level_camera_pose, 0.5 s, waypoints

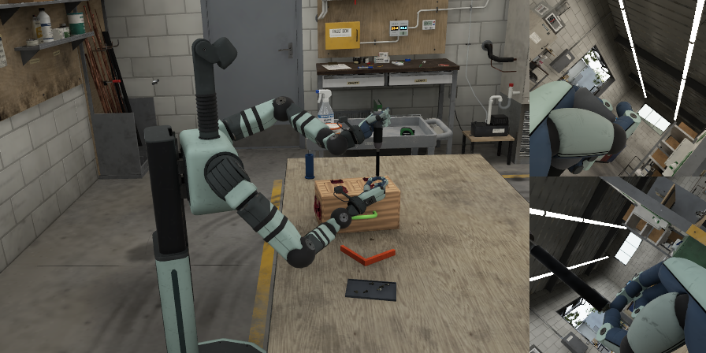R 358 647 1705, 34 -42 84, 88 -17 -44, 0, tips 15 34 90, 16 45 91, 6 38 53, -8 36 47. L 394 427 1676, 83 -30 -46, -40 25 -88, 0, tips 33 -53 86, 16 -30 65, 4 -27 62, -7 -25 57. Base. Camera 892, -2 34 94, 100 5 0
R590662676534458584588483456000t500500500i500500500m500500500r500500500 L599607669583470454460525412000t500500500i500500500m500500500r500500500 B500500500

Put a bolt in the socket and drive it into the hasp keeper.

R590662677537464586589488456000t500506496i501494496 L599607669584470454460524412000t496490494i500493477m501489483r501488486
